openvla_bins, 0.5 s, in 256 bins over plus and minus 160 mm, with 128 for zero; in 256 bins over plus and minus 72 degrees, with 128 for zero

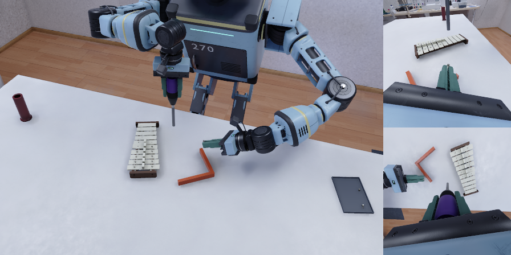R -63 -115 1175, -1 78 63, -100 -5 5, 37. L 54 59 1264, -87 9 48, 42 -38 83, 2. Base. Camera 965, 0 -75 -67

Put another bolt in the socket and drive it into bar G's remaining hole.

128 128 128 128 128 128 3 59 103 148 158 114 134 0 128 128 128
